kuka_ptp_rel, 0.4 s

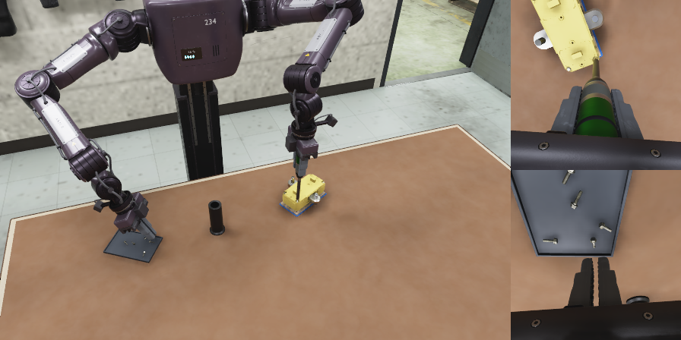R joints 54 63 -77 89 -52 2 45, 499 -269 803, 17 39 -91, -91 42 1, 5. L joints 111 34 -123 94 -67 16 58, 520 186 954, 0 -3 -100, 100 0 0, 29. Torso joints 750. Base. Camera 1359 -214 1736, -72 23 -65, 31 95 -1

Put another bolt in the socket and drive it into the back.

R: GRIP(7.5)
L: PTP_REL {A1 -0.81, A2 0.02, A3 -0.17, A4 0.02, A5 0.61, A6 -0.71, A7 0.10}
L: GRIP(0.0)
